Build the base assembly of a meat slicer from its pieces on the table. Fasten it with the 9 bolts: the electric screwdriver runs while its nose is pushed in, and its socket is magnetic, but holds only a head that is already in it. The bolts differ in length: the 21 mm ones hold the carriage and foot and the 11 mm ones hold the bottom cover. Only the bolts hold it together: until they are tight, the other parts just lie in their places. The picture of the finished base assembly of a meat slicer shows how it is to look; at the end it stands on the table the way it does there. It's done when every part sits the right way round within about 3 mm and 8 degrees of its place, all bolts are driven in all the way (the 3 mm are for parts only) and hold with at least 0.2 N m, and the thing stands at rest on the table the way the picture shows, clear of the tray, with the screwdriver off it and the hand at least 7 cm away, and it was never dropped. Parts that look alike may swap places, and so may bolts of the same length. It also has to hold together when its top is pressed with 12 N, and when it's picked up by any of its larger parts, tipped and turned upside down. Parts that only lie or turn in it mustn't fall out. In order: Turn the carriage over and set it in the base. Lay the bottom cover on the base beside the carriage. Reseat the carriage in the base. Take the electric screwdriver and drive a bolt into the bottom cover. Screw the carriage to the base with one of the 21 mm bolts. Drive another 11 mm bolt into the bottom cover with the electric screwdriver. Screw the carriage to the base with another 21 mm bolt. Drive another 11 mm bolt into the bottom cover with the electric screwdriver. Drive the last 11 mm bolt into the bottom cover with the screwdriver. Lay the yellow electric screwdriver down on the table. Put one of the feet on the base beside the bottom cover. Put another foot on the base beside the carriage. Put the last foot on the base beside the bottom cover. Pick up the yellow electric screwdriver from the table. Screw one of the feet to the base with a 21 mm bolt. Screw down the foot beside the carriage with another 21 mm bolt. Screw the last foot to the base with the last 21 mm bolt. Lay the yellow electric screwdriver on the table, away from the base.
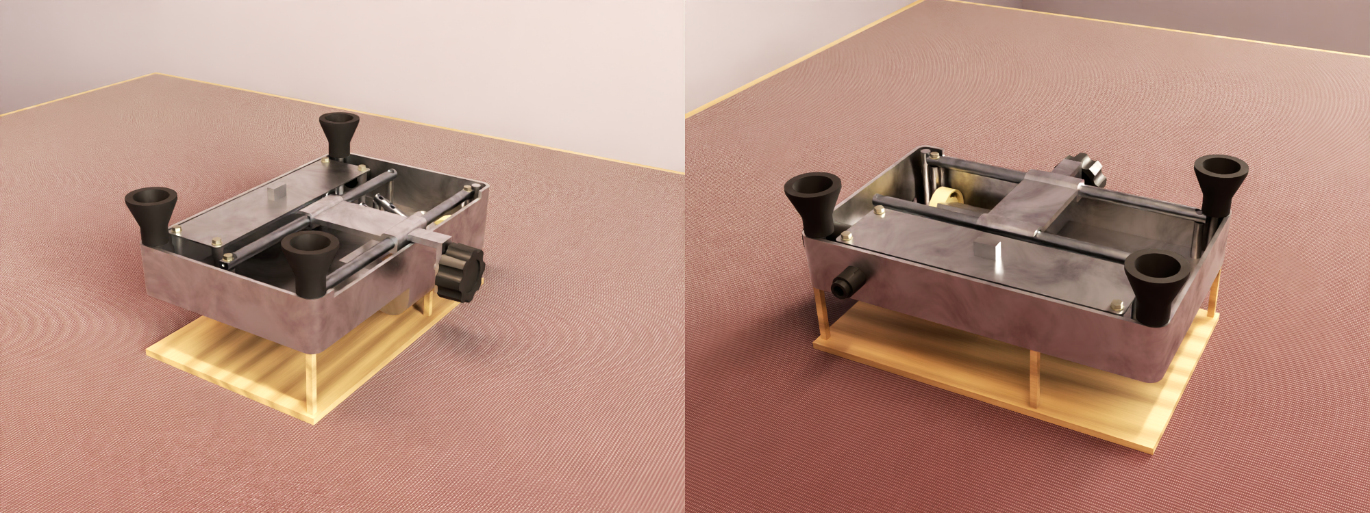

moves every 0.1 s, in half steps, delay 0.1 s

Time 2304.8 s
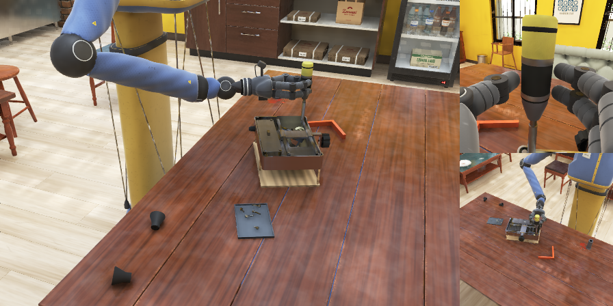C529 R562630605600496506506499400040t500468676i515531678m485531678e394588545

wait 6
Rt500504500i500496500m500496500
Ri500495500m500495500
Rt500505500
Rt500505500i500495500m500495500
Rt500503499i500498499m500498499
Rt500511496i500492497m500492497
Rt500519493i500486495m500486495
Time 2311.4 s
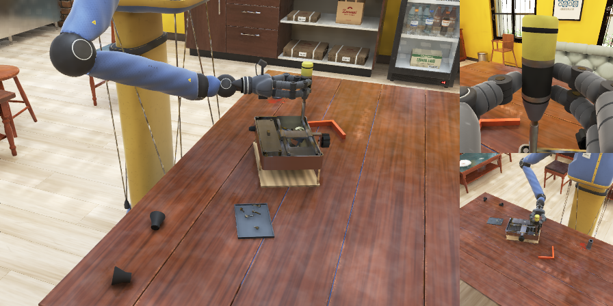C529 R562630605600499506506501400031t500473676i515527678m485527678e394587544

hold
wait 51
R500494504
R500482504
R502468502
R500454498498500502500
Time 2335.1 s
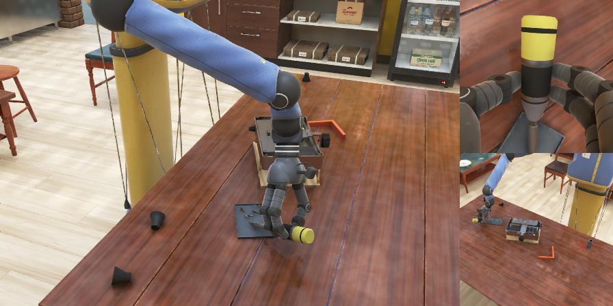C529 R535674467501588452421471446031t500472676i515526678m485526678e434548516

R482494520
R482496520
R484496522
R484496522
R484496522
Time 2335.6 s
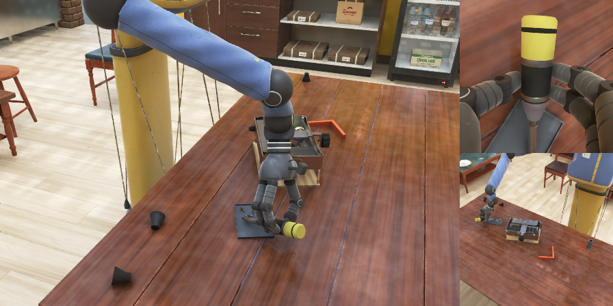C529 R531674472501588452421471446031t500472676i515526678m485526678e430547516

R482494518500502500500
R482492512500506500500
R480494502500512500500
R476496496500518500500
R476494492498520500500
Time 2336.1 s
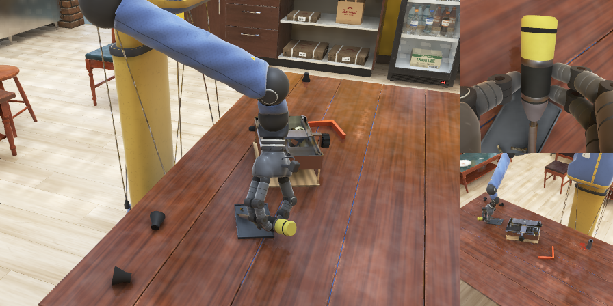C529 R526674474498588453418472451031t500472676i515526678m485526678e428546515

R478492492498522500500
R480492492500522500500
R478492492500522500500
R480492496500520500500
R486492506500514502500
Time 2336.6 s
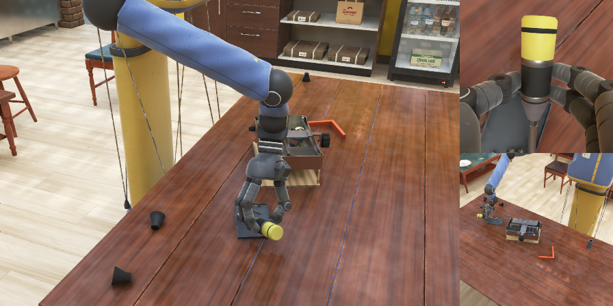C529 R519674471489588454409472468031t500472676i515526678m485526678e430548516

R492494514498508502500
R496494520
R496494522
R496494522
R496494522
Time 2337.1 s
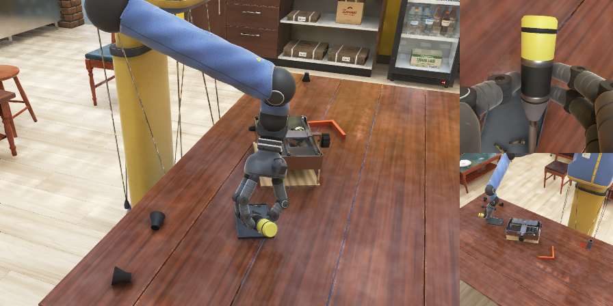C529 R518674475486588454408471473031t500472676i515526678m485526678e431549516

R496494524
R498494524
R498494520
R498494516
R498494512
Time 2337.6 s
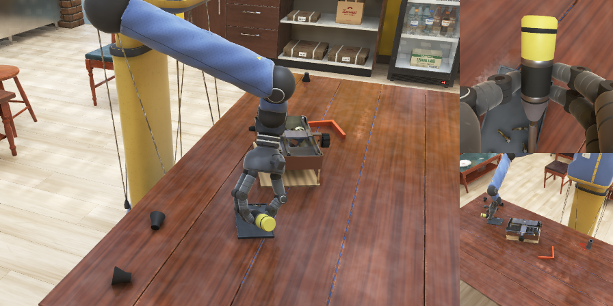C529 R517674480486588454408471473031t500472676i515526678m485526678e430550516

hold
hold
hold
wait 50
R496498502506498494500
R496500500512496488500
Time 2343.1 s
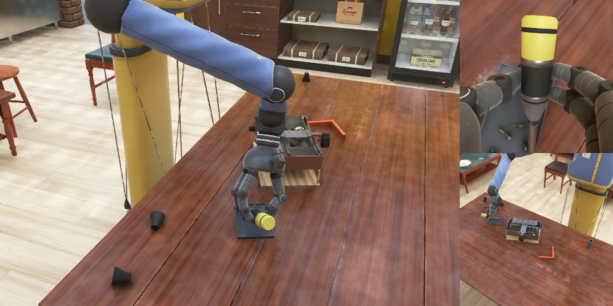C529 R517674481486588454408471473031t500472676i515526678m485526678e430550517

R494502500514494484500
R496500500514492484500
R498498500512492482500
R498496500510492480500m500485495
R496494502510492480500
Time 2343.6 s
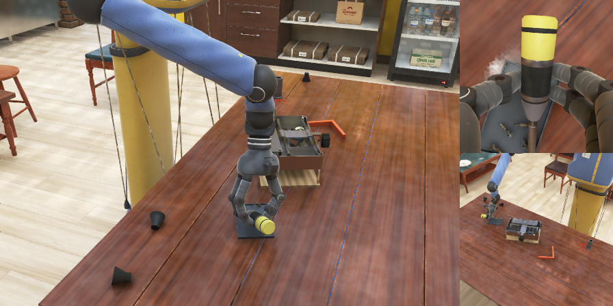C529 R517676480499593464407486466031t500472676i515526678m485526678e420543515

R494494500508492480500
R496494500508492478500
R496494502508492478500
R496492500508492480500
R496494500508492480500
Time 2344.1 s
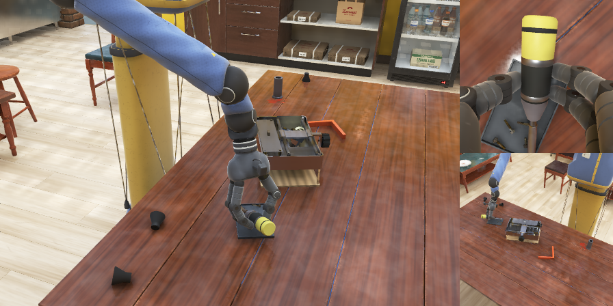C529 R517676480518594471409505460031t500472676i515526678m485526678e408534514

R496494502510492478500
R496494502508492478500
R496492500508492480500
R496492500508492480500
R496494500508492480500
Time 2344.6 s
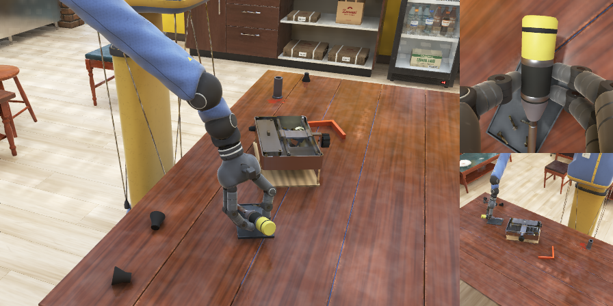C529 R517676480536591481414524455031t500472676i515526678m485526678e401528514

R494496502508492480500
R494494500508492478500
R494494498508494478500
R496494500508494480500
R496496500508492480500
